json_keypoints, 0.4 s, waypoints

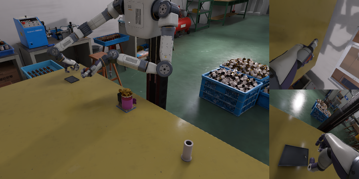R 464 -395 80, -3 1 -100, -96 27 3, 30, tips 16 16 107, 16 78 107, 7 44 74, -10 40 66, -21 39 59. L 584 -2 276, 80 -54 26, -45 -27 85, 0, tips 65 -95 80, 22 -50 83, 5 -48 82, -12 -44 79, -30 -52 78. Base. Camera 1007 976 712, -57 -65 -50, -74 67 -2
{"right": {"points": [467.3, -395.3, 200.3, 488.1, -401.5, 79.7, 440.4, -387.9, 81.0], "thumb": [15.7, 16.1, 106.8], "index": [15.9, 77.5, 107.5], "middle": [6.6, 44.0, 73.7], "ring": [-10.0, 40.2, 65.9], "little": [-21.5, 39.4, 59.3]}, "left": {"points": [488.0, 62.7, 245.5, 579.9, -4.4, 284.9, 588.9, 1.0, 267.9], "thumb": [65.5, -95.1, 79.8], "index": [21.9, -50.4, 83.2], "middle": [5.0, -47.9, 82.2], "ring": [-11.7, -44.5, 78.9], "little": [-29.9, -52.3, 78.2]}, "base": [0.0, 0.0, 0.000]}

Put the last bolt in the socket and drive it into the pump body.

{"right": {"points": [468.5, -393.9, 191.1, 480.1, -397.5, 70.8, 450.7, -389.2, 71.5], "thumb": [17.6, 29.1, 106.0], "index": [17.5, 62.0, 107.6], "middle": [6.6, 44.0, 73.8], "ring": [-10.1, 40.3, 65.9], "little": [-21.3, 39.3, 59.3]}, "left": {"points": [487.9, 65.3, 219.0, 580.0, -1.8, 258.0, 588.9, 3.6, 240.9], "thumb": [65.1, -94.9, 80.1], "index": [22.0, -50.0, 80.0], "middle": [5.0, -47.7, 78.6], "ring": [-11.7, -44.5, 75.7], "little": [-29.8, -52.3, 77.7]}, "base": [0.0, 0.2, 0.000]}
